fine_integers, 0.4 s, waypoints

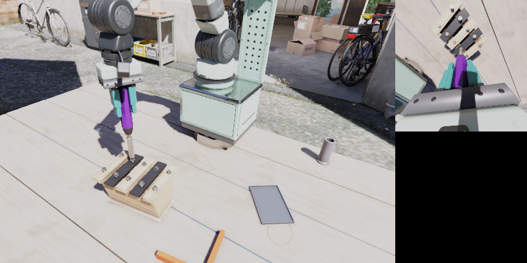R 428 -52 293, 0 1 -100, 92 -40 0, 29. Camera 817 419 596, -72 -45 -53, -55 84 2
42805,-5205,29286,-26227,-17214,-127,2854

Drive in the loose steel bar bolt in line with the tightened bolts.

42787,-5193,28977,-26236,-17209,-114,1842
